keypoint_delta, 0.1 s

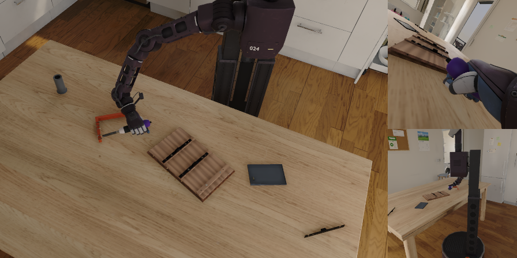R -145 1193 895, 36 89 -28, 35 -40 -84, 0, tips 30 51 88, 16 30 65, 5 27 62, -7 23 59, -18 24 55. Base. Camera 1208, 4 79 62, 100 -6 0

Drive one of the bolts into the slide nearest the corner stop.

R496513499498502501498502501t499510495i501508478m500511478r499511483l501510484 B500500500
